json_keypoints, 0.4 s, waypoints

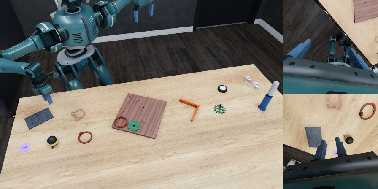R 375 -432 201, 0 1 -100, 99 13 0, 28. L 413 246 447, 0 0 -100, 0 -100 0, 110. Base. Camera 1288 -620 1044, -50 48 -72, 70 72 -1
{"right": {"points": [375.2, -432.8, 321.4, 351.1, -435.1, 201.5, 398.3, -428.8, 201.3]}, "left": {"points": [413.1, 245.7, 567.0, 413.1, 180.8, 446.9, 413.0, 310.8, 447.0]}, "base": [0.0, 0.0, 0.000]}

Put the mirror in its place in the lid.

{"right": {"points": [388.1, -530.7, 253.0, 366.3, -522.9, 132.9, 410.5, -537.9, 133.0]}, "left": {"points": [413.2, 245.7, 566.9, 413.2, 180.9, 446.8, 413.1, 310.9, 447.0]}, "base": [0.1, 0.0, 0.000]}
